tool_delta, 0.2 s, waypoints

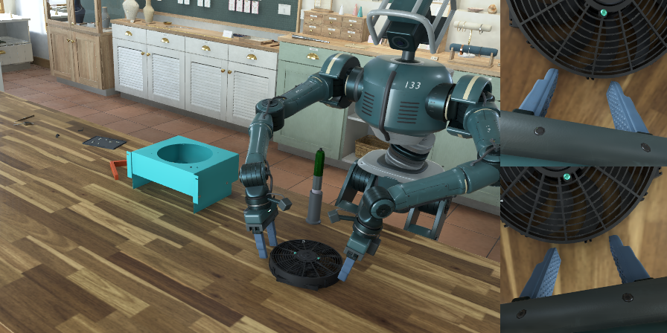R 84 741 1234, 23 97 -11, -41 0 -91, 60. L 281 742 1148, -23 97 11, 41 -1 91, 60. Base. Camera 770, 2 38 92, 100 -5 0

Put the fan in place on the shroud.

R505500502 L504500501500500499500 B500500500
